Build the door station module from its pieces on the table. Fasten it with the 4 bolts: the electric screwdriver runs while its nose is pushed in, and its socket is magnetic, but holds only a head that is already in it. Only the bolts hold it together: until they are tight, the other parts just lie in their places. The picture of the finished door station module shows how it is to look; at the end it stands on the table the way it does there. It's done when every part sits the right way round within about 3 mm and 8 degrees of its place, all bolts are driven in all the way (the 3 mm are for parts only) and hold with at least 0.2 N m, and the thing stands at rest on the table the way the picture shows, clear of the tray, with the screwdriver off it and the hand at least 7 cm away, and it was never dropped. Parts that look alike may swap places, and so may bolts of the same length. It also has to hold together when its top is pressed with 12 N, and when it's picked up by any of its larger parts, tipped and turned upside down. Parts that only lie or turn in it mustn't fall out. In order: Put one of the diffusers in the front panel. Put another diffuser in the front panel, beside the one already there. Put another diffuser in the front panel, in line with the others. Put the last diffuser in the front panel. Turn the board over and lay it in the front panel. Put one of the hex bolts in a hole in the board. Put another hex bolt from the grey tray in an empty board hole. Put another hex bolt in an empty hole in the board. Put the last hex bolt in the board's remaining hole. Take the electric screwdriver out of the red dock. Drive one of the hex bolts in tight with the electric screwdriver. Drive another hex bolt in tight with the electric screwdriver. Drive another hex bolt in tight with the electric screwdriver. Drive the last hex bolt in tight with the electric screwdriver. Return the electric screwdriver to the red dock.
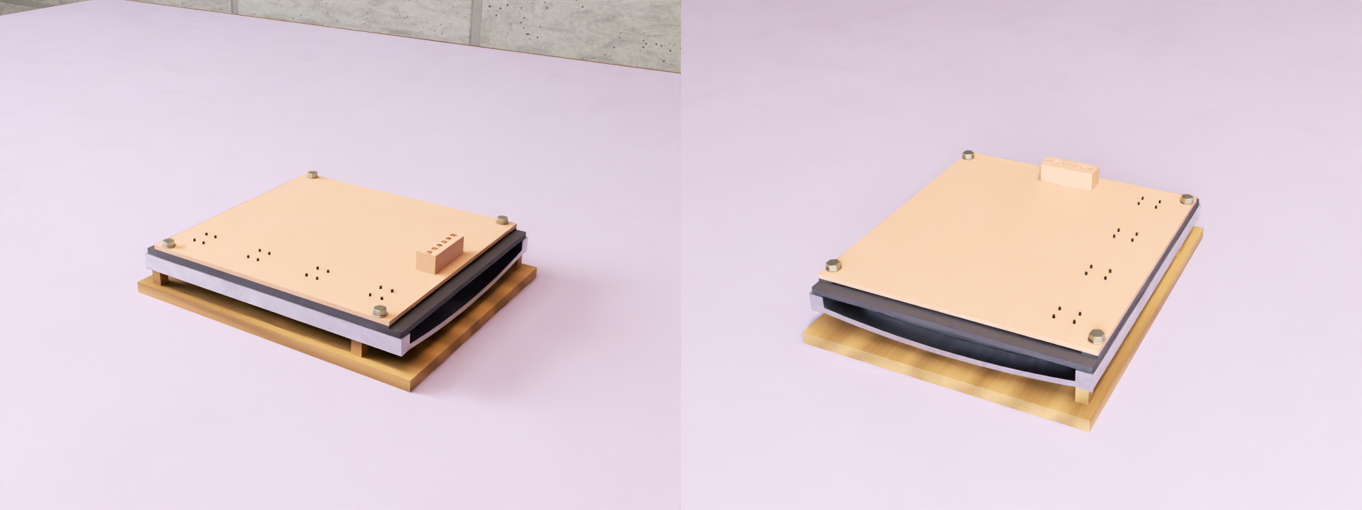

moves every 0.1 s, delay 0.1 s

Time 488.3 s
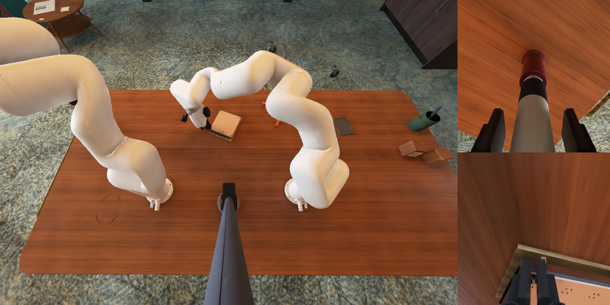C565 R476684377531595497506501600005e541582330 L336648389500600500414500448051e416559323

hold
hold
hold
hold
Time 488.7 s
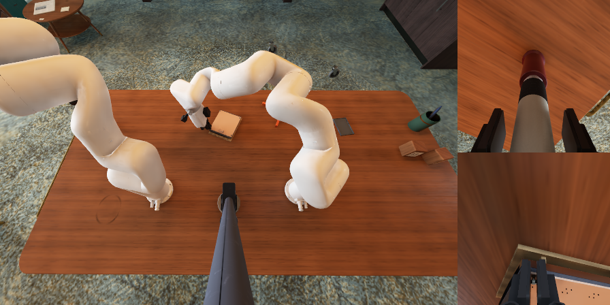C565 R476684377531595497506501600005e541582330 L336648389500600500414500448051e416559323

hold
hold
hold
hold
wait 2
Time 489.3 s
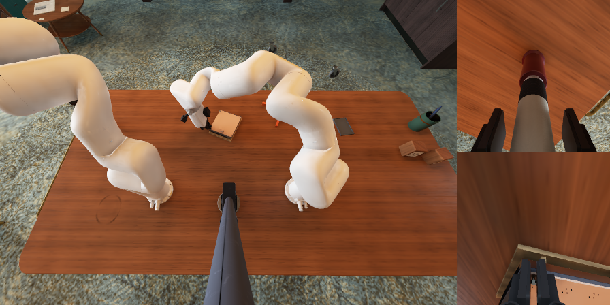C565 R476684377531595497506501600005e541582330 L336648389500600500414500448051e416559323

hold
hold
hold
hold
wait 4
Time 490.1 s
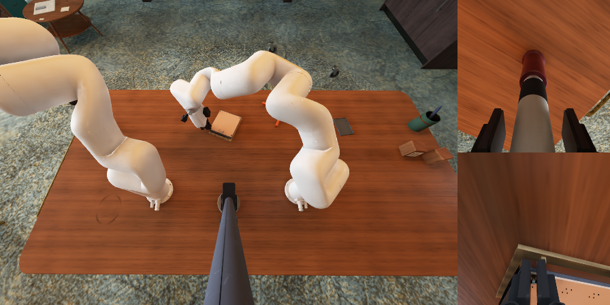C565 R476684377531595497506501600005e541582330 L336648389500600500414500448051e416559323

hold
hold
hold
hold
hold
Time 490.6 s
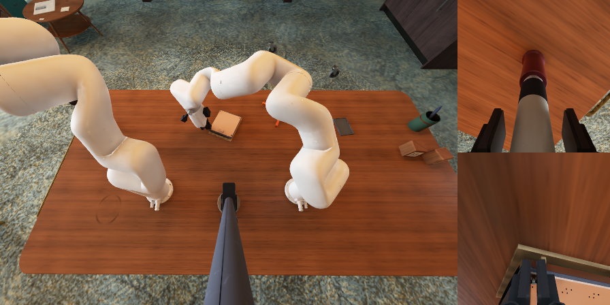C565 R476684377531595497506501600005e541582330 L336648389500600500414500448051e416559323

hold
hold
hold
hold
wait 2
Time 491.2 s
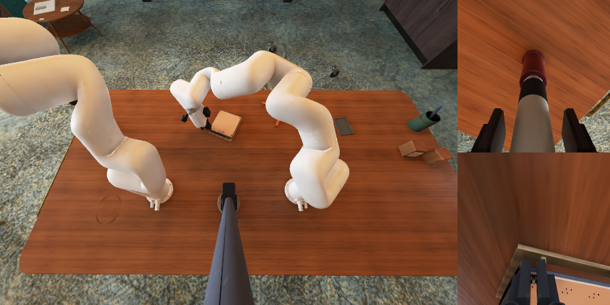C565 R476684377531595497506501600005e541582330 L336648389500600500414500448051e416559323

hold
hold
hold
hold
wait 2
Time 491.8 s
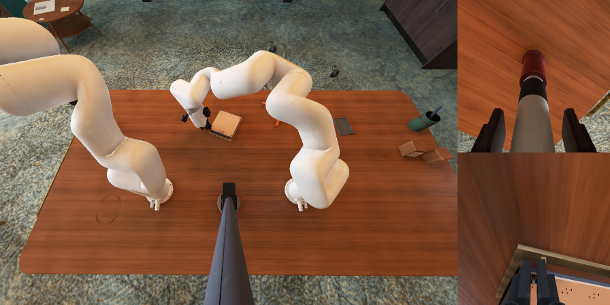C565 R476684377531595497506501600005e541582330 L336648389500600500414500448051e416559323

hold
hold
hold
hold
hold
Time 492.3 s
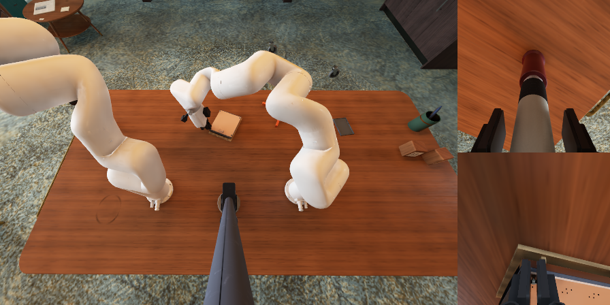C565 R476684377531595497506501600005e541582330 L336648389500600500414500448051e416559323

hold
hold
hold
hold
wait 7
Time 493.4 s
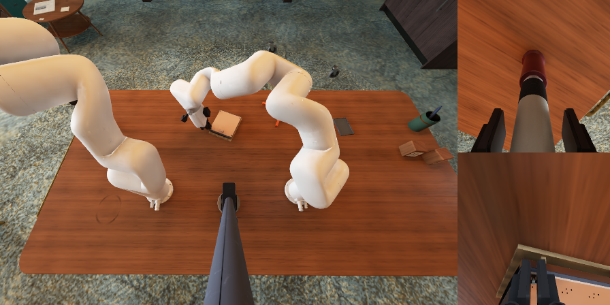C565 R476684377531595497506501600005e541582330 L336648389500600500414500448051e416559323

hold
hold
hold
hold
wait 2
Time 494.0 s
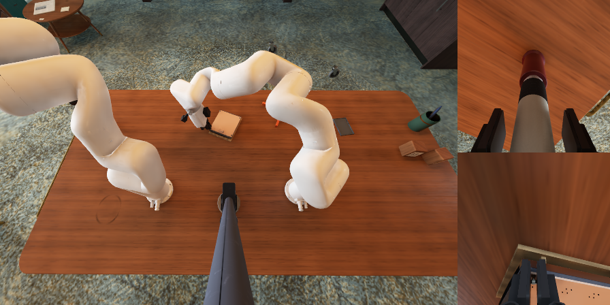C565 R476684377531595497506501600005e541582330 L336648389500600500414500448051e416559323

hold
hold
hold
hold
hold
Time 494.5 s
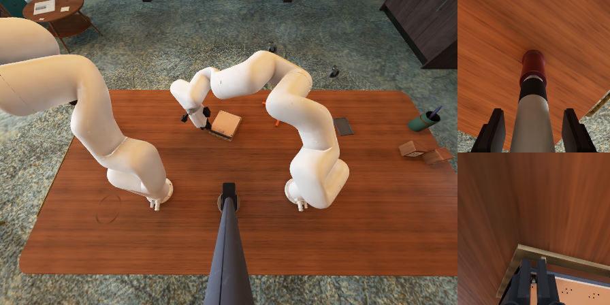C565 R476684377531595497506501600005e541582330 L336648389500600500414500448051e416559323

hold
hold
hold
hold
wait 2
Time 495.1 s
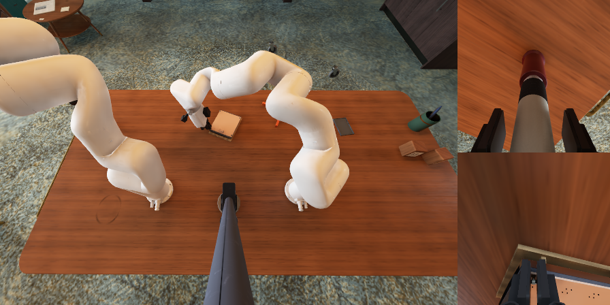C565 R476684377531595497506501600005e541582330 L336648389500600500414500448051e416559323

hold
hold
hold
hold
hold
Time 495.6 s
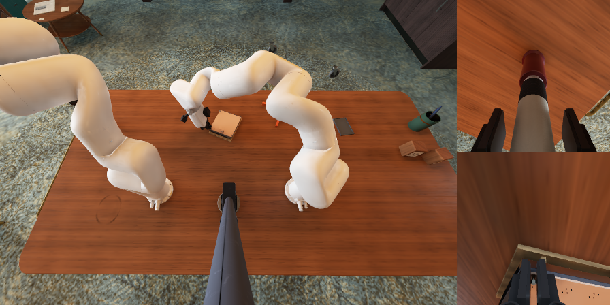C565 R476684377531595497506501600005e541582330 L336648389500600500414500448051e416559323

hold
hold
hold
hold
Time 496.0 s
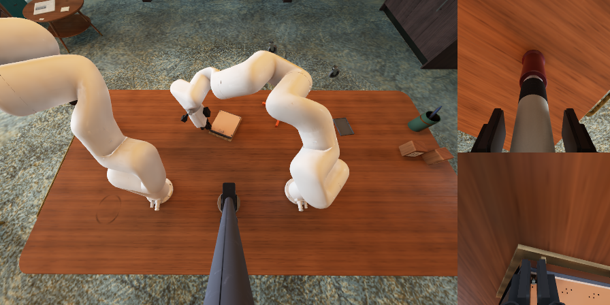C565 R476684377531595497506501600005e541582330 L336648389500600500414500448051e416559323

hold
hold
hold
hold
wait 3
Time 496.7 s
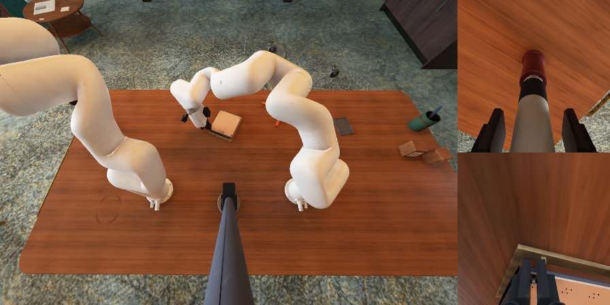C565 R476684377531595497506501600005e541582330 L336648389500600500414500448051e416559323

hold
hold
hold
hold
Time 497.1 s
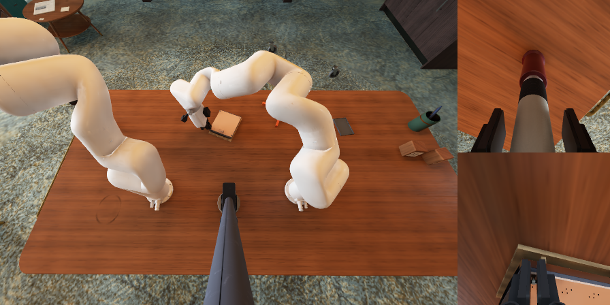C565 R476684377531595497506501600005e541582330 L336648389500600500414500448051e416559323

hold
hold
hold
hold
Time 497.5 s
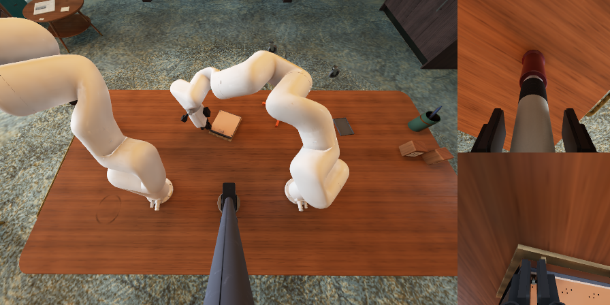C565 R476684377531595497506501600005e541582330 L336648389500600500414500448051e416559323

hold
hold
hold
hold
hold
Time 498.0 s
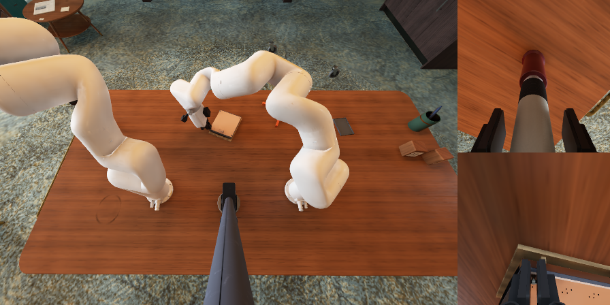C565 R476684377531595497506501600005e541582330 L336648389500600500414500448051e416559323

hold
hold
hold
hold
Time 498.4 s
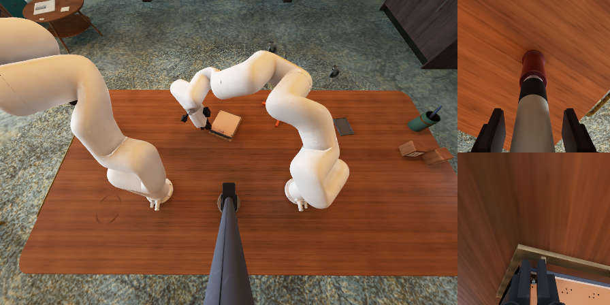C565 R476684377531595497506501600005e541582330 L336648389500600500414500448051e416559323

hold
hold
hold
R500500500500500500514 L500500500500500500460
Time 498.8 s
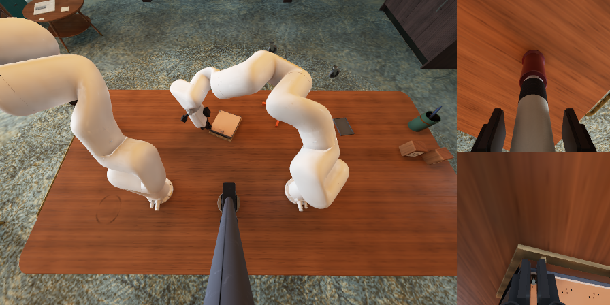C565 R476684377531595497506501600005e541582330 L336648389500600500414500448051e416559323

R500500500500500500509 L500500500500500500460
L500500500500500500460
L500500500500500500460
L500500500500500500464
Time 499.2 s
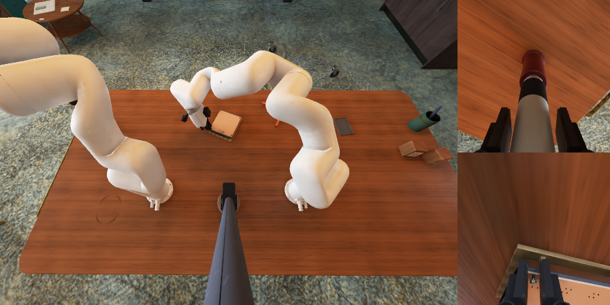C565 R476684377531595497507501600015e541582330 L336648389500600500414500448036e416559323

hold
hold
hold
R500498500 L500497500
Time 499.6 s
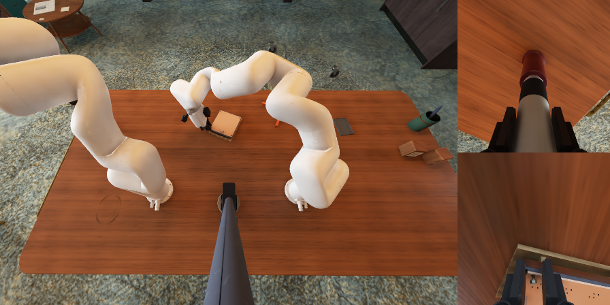C565 R476684377531595497506501600015e541582330 L336648389500600501414500448031e416559323

R500495500 L500490500
R499491500500500500495 L500479500
R499487500 L499466500
R501480500501501504500 L499457501
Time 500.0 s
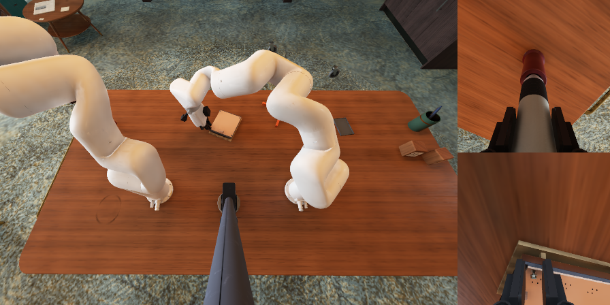C565 R476682377531595497506501600015e541581329 L336644389500600500414500448031e416558321

R505472501504503511505 L499451501
R512469503507505518500 L502447501
R521474501509506525500 L507447502
R530483500509508530500 L518454504
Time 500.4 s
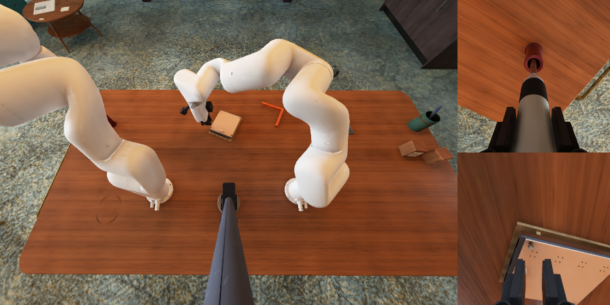C565 R478672378518598502511496599015e551570324 L336625389500600501414500448031e414557316

R535492501509508532500 L534465508500499500500
R534498501507508529500 L540478508500498500500
R527501501505506522500 L534489506500498500500
R519502502504504515500 L523495503500498499500
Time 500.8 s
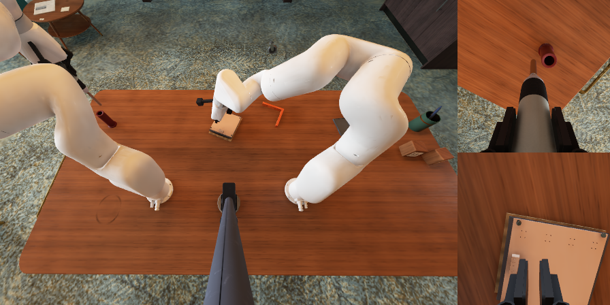C565 R490667378476596515525491596010e571556309 L348610392499600501415500447031e414554307

R514503501503503512500 L519496504500498499500
R514502502503503512500 L520496505
R515502502503503511500 L519496504500499500500
R515504501502503511500 L519497503500498500500
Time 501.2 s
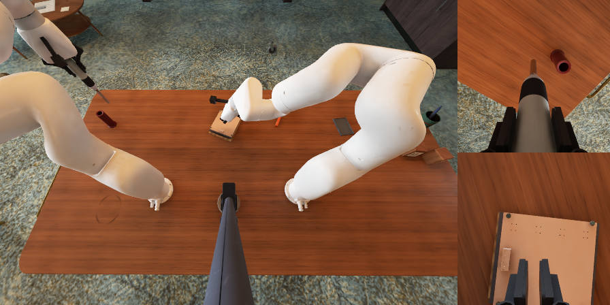C565 R498667379458588522531492595010e574555304 L357608393500600500417500445031e413554302

R514506500501503511500 L519498503500497500500
R512507500502502511500 L520499504
R511506500502502511500 L518498503500498500500
R512506502501503511500 L519499503500497500500
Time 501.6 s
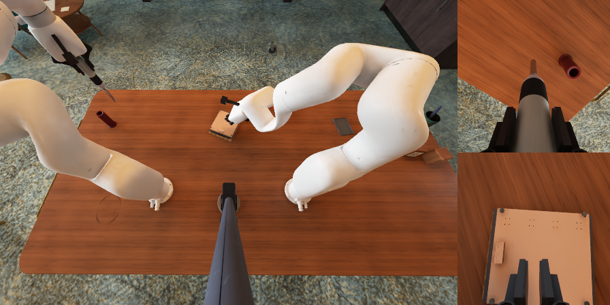C565 R504669379445579526536494593010e575555304 L365607394500600501419500442031e411554298

R512511502501503512500 L527498505500496500500
R511521502502502513500 L538498507500495500500e496500492
R509525503501501510500 L549500509499495500500
R504520503501501505500 L552500508500494500500
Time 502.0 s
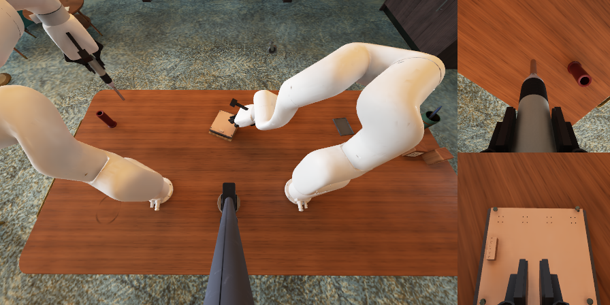C565 R508674380433568531540498591010e576555307 L377607396500600501422500437031e410554295

R499513502 L552500507500493499500
R499511501 L553500506500493499500
R499508501 L554502506500494500500
R498507500 L553501505500493500500
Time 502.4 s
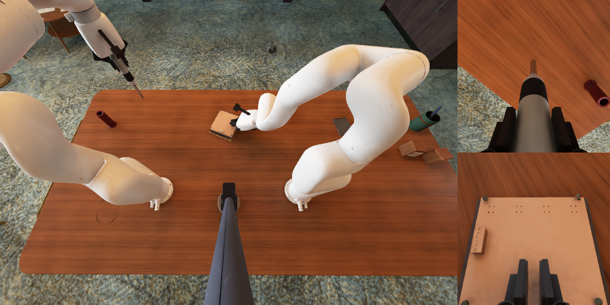C565 R509681381430564532541499591010e576557315 L400608399500600500429500430031e411553294

R499506500 L553500504500493499500
L554500503500493499500
R499504500499500500500 L553501502500494500500
L553501501500494500500
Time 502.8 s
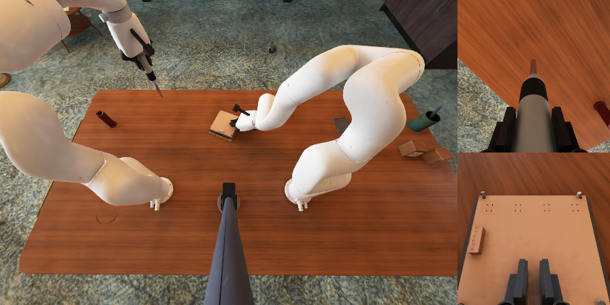C565 R509682381430564532541499591010e575558316 L423608401500600500437500423031e413553295

L554500500500493500500
L553500499500493500500
L554501498500493500500
L552500497500494500500
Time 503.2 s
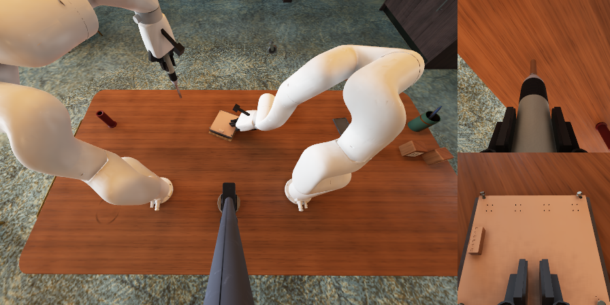C565 R509682381430564532541500591010e575558317 L446609400500600500445500417031e418553298

L553501496500494500500
L554501496500493500500
L551502496500493500500
L550501495500494499500
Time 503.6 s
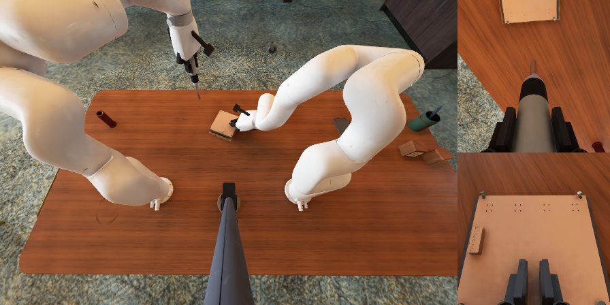C565 R509682381430564532541500591010e575558317 L469610399499600500453500411031e424554303

L553503494500494499500
L554505493500493500500
L551509494500493500500
L550513495501494500500
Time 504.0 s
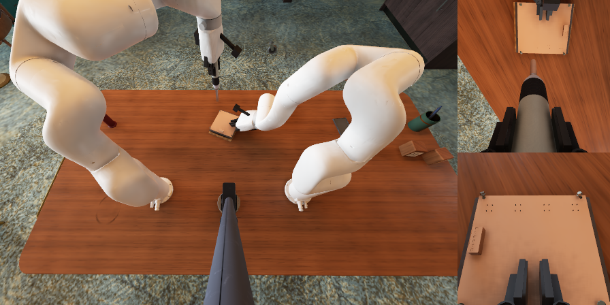C565 R509682381430564532541500591010e575558317 L492612396500600500463499407031e432555309

L548519495500495500500e526509510
L545526496500496500500
L535533498500497499500
L523541498500498499500
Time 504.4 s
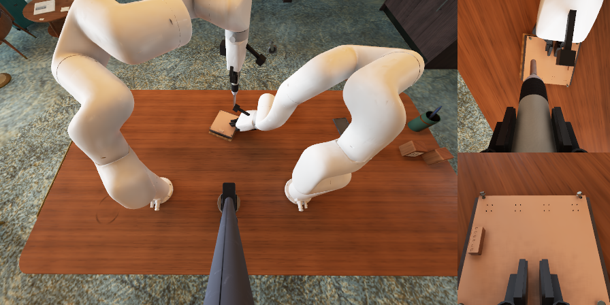C565 R509682381430564532541500591010e575558317 L512620394499600500470499405031e443559314

L511540498
L503531500
L500519501
L499508501
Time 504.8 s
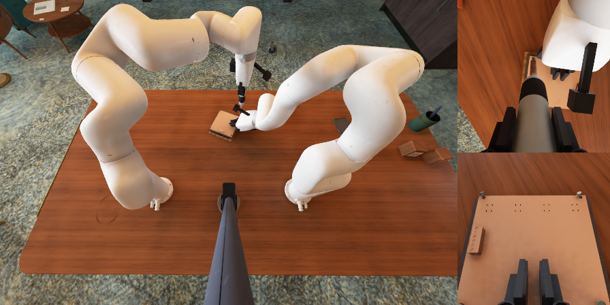C565 R509682381430564532541500591010e575558317 L519636393500600499472499404031e447561315

L499502500
hold
hold
hold
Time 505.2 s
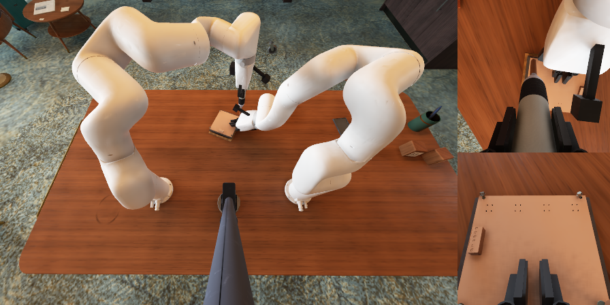C565 R509682381430564532541500591010e575558317 L519638393500600500472500404031e447561316

hold
hold
hold
hold
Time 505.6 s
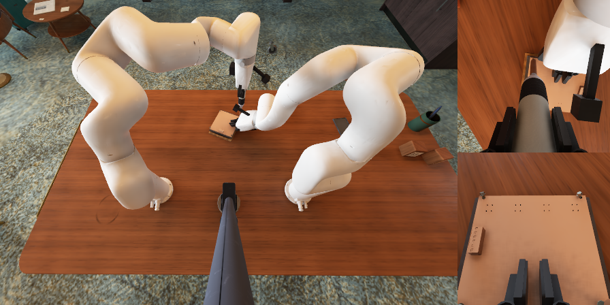C565 R509682381430564532541500591010e575558317 L519638393500600500472500404031e447561316

hold
hold
hold
hold
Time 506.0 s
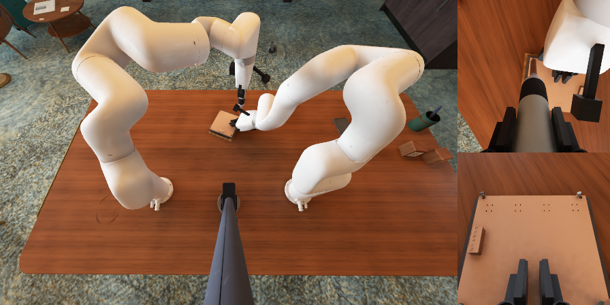C565 R509682381430564532541500591010e575558317 L519638393500600500472500404031e447561316

hold
hold
hold
hold
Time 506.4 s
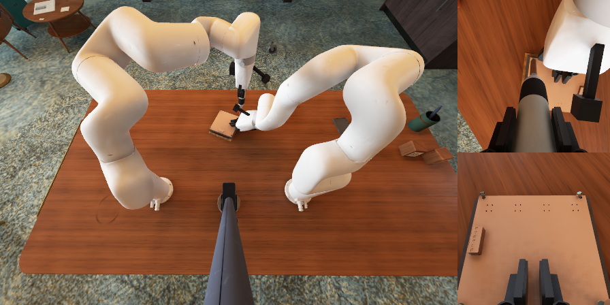C565 R509682381430564532541500591010e575558317 L519638393500600500472500404031e447561316

hold
hold
hold
hold
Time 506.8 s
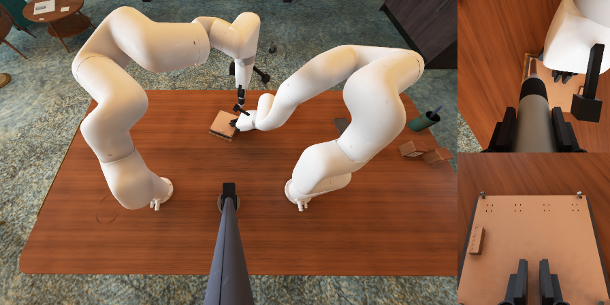C565 R509682381430564532541500591010e575558317 L519638393500600500472500404031e447561316

hold
hold
hold
hold
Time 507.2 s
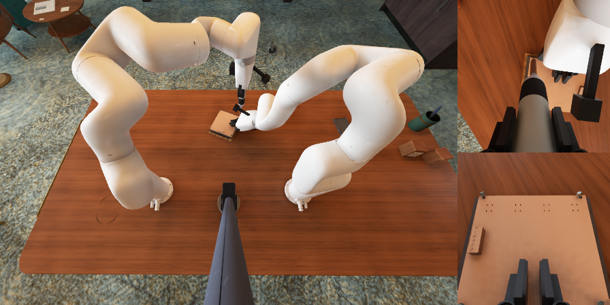C565 R509682381430564532541500591010e575558317 L519638393500600500472500404031e447561316

hold
hold
hold
hold
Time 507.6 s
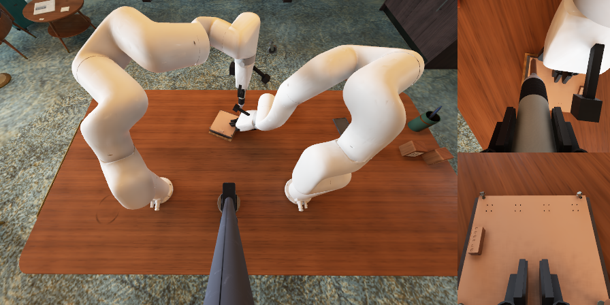C565 R509682381430564532541500591010e575558317 L519638393500600500472500404031e447561316

hold
hold
hold
hold
